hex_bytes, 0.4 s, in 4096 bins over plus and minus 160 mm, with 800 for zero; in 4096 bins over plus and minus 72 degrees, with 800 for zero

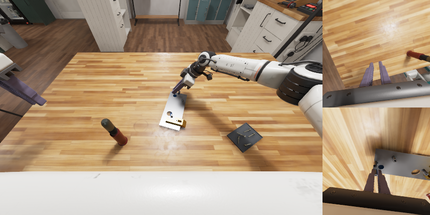R 84 491 472, -44 89 13, -28 0 -96, 11. L -442 299 238, 0 100 0, 99 0 -14, 20. Base. Head 0 55. Camera 531, 0 82 57, 100 0 0

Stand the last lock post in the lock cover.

81D80384E800800800FF2800800800800800800D76800800800800800
